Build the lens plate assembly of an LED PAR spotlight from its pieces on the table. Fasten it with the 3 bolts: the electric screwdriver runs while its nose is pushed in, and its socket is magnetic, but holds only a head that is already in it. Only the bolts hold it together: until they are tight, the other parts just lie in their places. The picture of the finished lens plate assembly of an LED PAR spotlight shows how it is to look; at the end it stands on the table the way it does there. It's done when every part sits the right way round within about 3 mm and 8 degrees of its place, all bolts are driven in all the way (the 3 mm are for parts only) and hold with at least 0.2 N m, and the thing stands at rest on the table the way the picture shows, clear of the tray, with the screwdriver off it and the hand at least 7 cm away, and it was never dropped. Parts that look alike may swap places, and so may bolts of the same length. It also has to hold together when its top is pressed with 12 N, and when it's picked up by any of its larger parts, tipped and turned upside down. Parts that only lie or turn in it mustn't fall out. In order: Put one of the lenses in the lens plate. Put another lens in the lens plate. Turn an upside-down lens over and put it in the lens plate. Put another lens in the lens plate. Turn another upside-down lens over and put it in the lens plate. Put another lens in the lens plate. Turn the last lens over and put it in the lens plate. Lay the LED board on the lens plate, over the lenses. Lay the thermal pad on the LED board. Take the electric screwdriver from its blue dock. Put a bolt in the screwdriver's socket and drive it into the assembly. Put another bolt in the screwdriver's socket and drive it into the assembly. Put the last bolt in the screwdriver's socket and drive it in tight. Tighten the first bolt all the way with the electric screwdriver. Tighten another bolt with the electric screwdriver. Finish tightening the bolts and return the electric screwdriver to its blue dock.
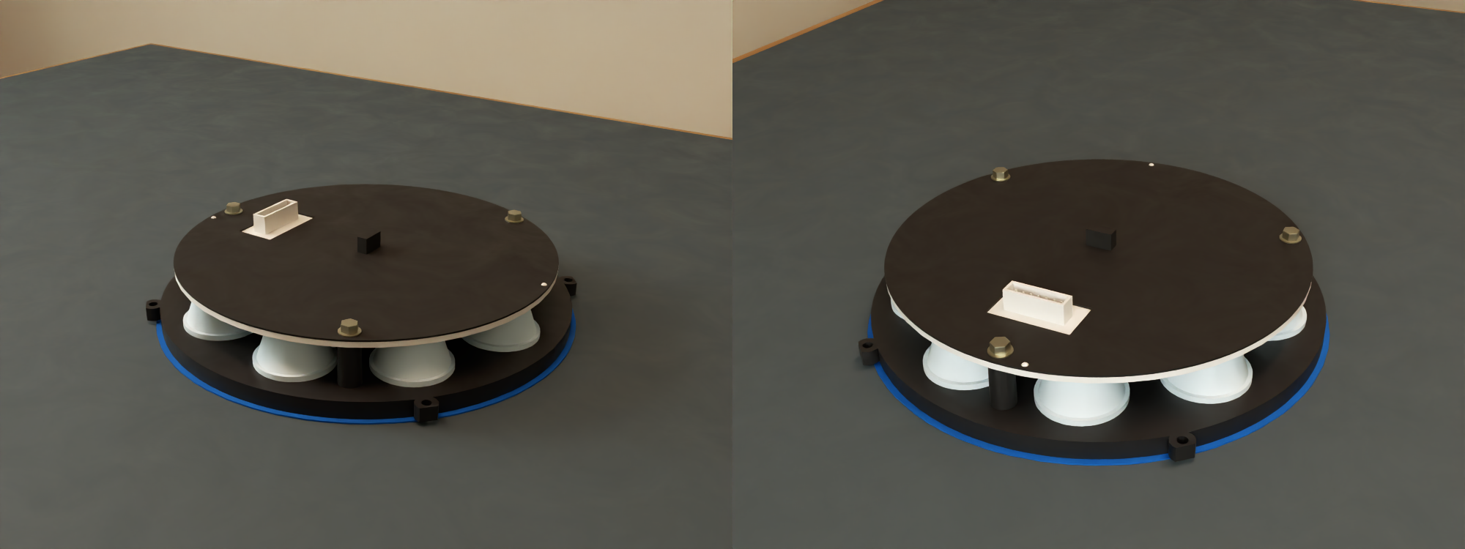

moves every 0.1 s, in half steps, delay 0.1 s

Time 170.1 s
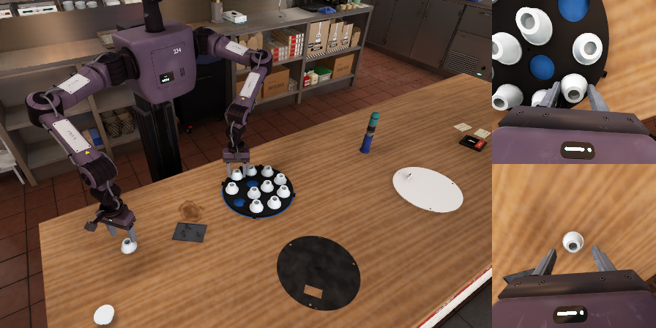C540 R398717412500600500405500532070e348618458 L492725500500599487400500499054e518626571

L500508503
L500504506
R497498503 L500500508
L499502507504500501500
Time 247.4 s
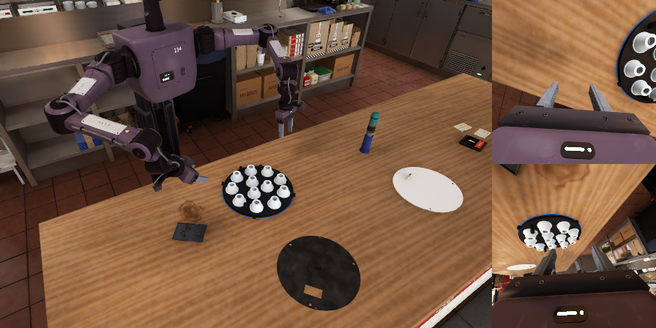C540 R460687462544570557430486570070e362622455 L549704551506599488435495424060e527615629

B494523476
B492530469
B491536462
B491542456
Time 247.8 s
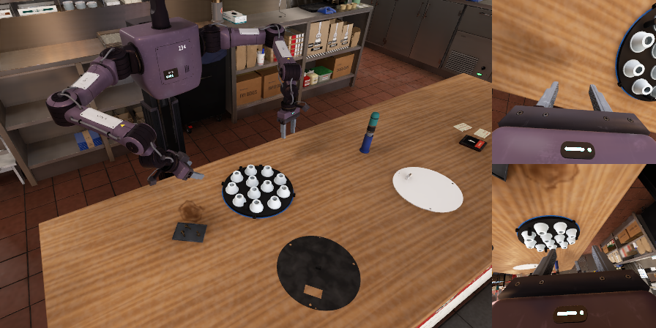C540 R455687467548570553436486576070e358622467 L552704549505599488429495429060e535615628

B490547451
B489552445
B488556441
B487560437
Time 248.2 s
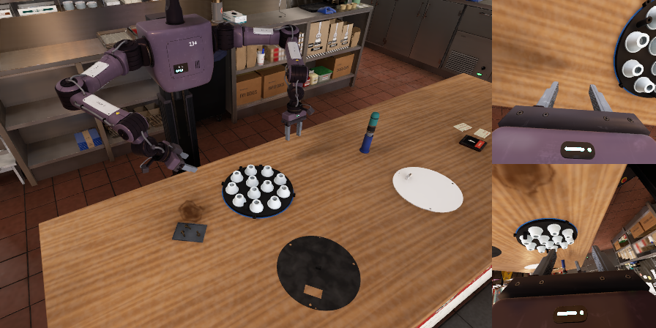C540 R449687478556570545449486585070e354622492 L558704543503599487419495442060e552615625

B487563434
B487565432
B487567430
B486567429
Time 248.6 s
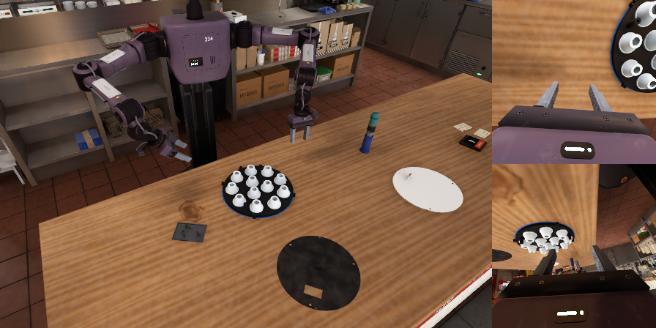C540 R444687495564570532468486594070e353622527 L564704536500599486409495459060e574615617

B486567429
B487567430
B487566431
B487563434
